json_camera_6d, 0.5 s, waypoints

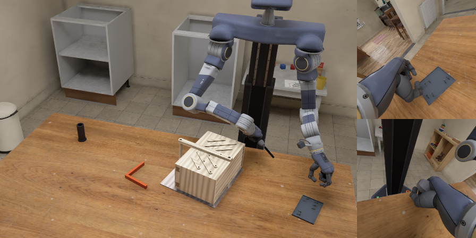R 358 109 1974, -16 67 73, 81 -33 48, 0, tips 35 64 103, 20 38 67, 5 37 67, -9 33 63, -22 31 61. L 601 283 1648, -17 91 37, -65 -39 66, 8, tips 17 -31 106, 18 -64 108, 6 -44 74, -10 -40 66, -22 -39 60. Base. Camera 1230, 2 -85 -53
{"right": {"position": [0.358, 0.109, 1.974], "rotation": [-0.561, -0.665, 0.493, 0.813, -0.331, 0.479], "gripper": 0.000, "thumb": [0.035, 0.064, 0.103], "index": [0.020, 0.038, 0.067], "middle": [0.005, 0.037, 0.067], "ring": [-0.009, 0.033, 0.063], "little": [-0.022, 0.031, 0.061]}, "left": {"position": [0.601, 0.283, 1.648], "rotation": [-0.745, 0.132, -0.654, -0.645, -0.389, 0.657], "gripper": 0.008, "thumb": [0.017, -0.031, 0.106], "index": [0.018, -0.064, 0.108], "middle": [0.006, -0.044, 0.074], "ring": [-0.010, -0.040, 0.066], "little": [-0.022, -0.039, 0.060]}, "base": [0.000, 0.000, 0.000]}

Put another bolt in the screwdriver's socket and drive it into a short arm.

{"right": {"position": [0.358, 0.108, 1.973], "rotation": [-0.562, -0.661, 0.497, 0.813, -0.331, 0.480], "gripper": 0.000, "thumb": [0.034, 0.064, 0.102], "index": [0.021, 0.045, 0.058], "middle": [0.005, 0.044, 0.060], "ring": [-0.010, 0.044, 0.054], "little": [-0.023, 0.041, 0.046]}, "left": {"position": [0.608, 0.319, 1.663], "rotation": [-0.304, 0.323, -0.896, -0.952, -0.135, 0.275], "gripper": 0.008, "thumb": [0.017, -0.031, 0.106], "index": [0.017, -0.064, 0.107], "middle": [0.006, -0.044, 0.074], "ring": [-0.010, -0.040, 0.066], "little": [-0.021, -0.039, 0.060]}, "base": [0.000, 0.000, 0.000]}
